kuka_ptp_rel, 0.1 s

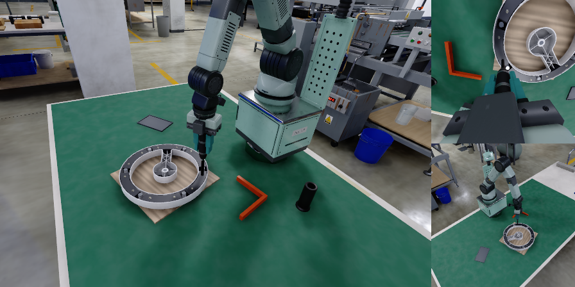R joints -12 30 0 130 1 21 -25, 352 45 162, -1 0 -100, 59 -81 0, 29. Camera 659 572 616, -45 -68 -58, -85 52 6

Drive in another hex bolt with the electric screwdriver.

PTP_REL {A1 0.15, A2 -0.58, A3 0.02, A4 0.03, A5 -0.04, A6 0.54, A7 -0.10}
GRIP(0.4)
